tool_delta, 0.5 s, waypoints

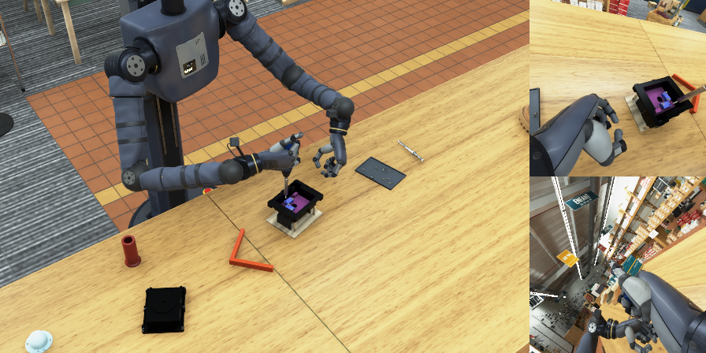R 89 1131 1421, 57 -11 82, 81 -12 -58, 0, tips 69 93 80, 22 36 75, 5 29 65, -11 28 64, -28 40 74. L 167 1334 1495, -70 68 -23, -59 -35 73, 4, tips 17 -33 106, 18 -61 108, 6 -43 74, -10 -40 66, -21 -39 59. Base. Camera 1415, 0 67 74, 100 1 0

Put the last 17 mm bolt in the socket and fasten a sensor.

R493500500500499500500t495502500i500500494m500502494r500502495l500500498 L502500505501497499501t500500500i500500500m500500500r500500500l500500501 B500500500
